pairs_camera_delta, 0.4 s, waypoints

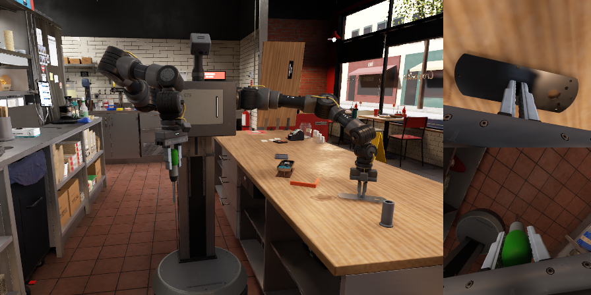R -163 58 1033, 3 98 17, -56 16 -81, 35. L 648 219 1415, 0 98 19, 93 7 -35, 7. Base. Camera 1272, 0 -98 -19

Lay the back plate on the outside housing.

R: position x=-1 y=-1 z=+0 rotation rx=+0.2 ry=+0.0 rz=+0.1 grip=-35 | L: position x=-30 y=-47 z=-20 rotation rx=-0.1 ry=-0.5 rz=-0.1 grip=-7 | base forward=+0 left=+0 turn_left=+0.0
